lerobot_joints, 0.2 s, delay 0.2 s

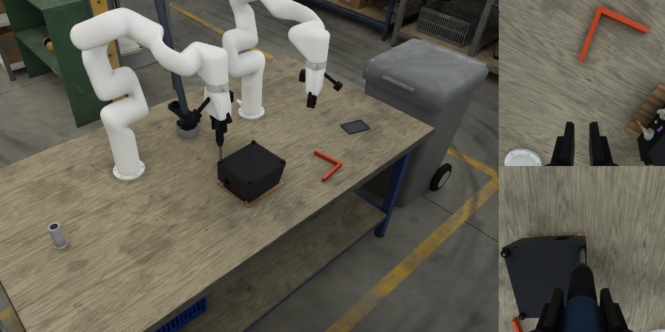R joints 2 -22 32 127 12 72 118, 362 -91 281, 2 0 -100, -100 0 -2, 34. L joints 7 -19 -3 131 -1 67 33, 440 308 259, 2 -1 -100, 49 -87 1, 14. Camera 1377 -847 1172, -57 50 -65, 66 75 1
{"right_j1.pos": 1.8, "right_j2.pos": -22.1, "right_j3.pos": 31.5, "right_j4.pos": 126.8, "right_j5.pos": 11.6, "right_j6.pos": 72.0, "right_j7.pos": 117.9, "right_grip.pos": 38, "left_j1.pos": 7.0, "left_j2.pos": -18.9, "left_j3.pos": -3.4, "left_j4.pos": 131.1, "left_j5.pos": -0.9, "left_j6.pos": 66.9, "left_j7.pos": 33.1, "left_grip.pos": 16}

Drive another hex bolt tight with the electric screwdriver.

{"right_j1.pos": 1.7, "right_j2.pos": -22.0, "right_j3.pos": 31.2, "right_j4.pos": 124.6, "right_j5.pos": 11.3, "right_j6.pos": 74.1, "right_j7.pos": 117.9, "right_grip.pos": 0, "left_j1.pos": 7.0, "left_j2.pos": -19.0, "left_j3.pos": -3.4, "left_j4.pos": 131.1, "left_j5.pos": -0.9, "left_j6.pos": 66.9, "left_j7.pos": 33.1, "left_grip.pos": 16}
